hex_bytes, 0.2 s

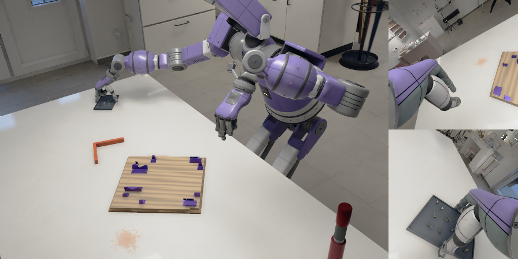R -507 968 1800, 4 100 0, -99 4 10, 63, tips 15 -7 124, 15 98 126, 6 43 71, -10 41 63. L 60 664 987, 0 100 0, 69 0 72, 5, tips 15 -32 124, 15 -62 125, 7 -44 74, -10 -41 66. Base. Camera 983, -3 55 84, 100 6 0

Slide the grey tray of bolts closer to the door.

8097CE8047E380980D80A800800800800800800800800800800800800800800800800800800F1A800800800800800800800800800800800800800800800
